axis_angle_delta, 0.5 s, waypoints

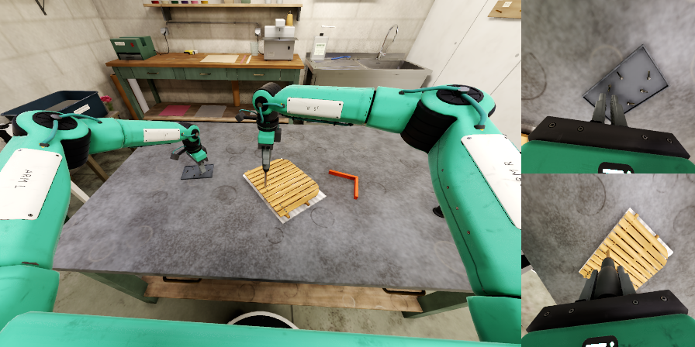R 636 9 205, 0 0 -100, 100 -7 0, 34. L 746 320 32, 4 -4 -100, 68 73 0, 10. Base. Camera 139 6 599, 72 4 -69, 5 -100 0

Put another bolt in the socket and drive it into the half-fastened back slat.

right position: 0.0 0.0 -0.4; gripper: 2.5
left position: -0.4 0.4 -0.9; rotation: 0.41 0.08 -0.91 1.1
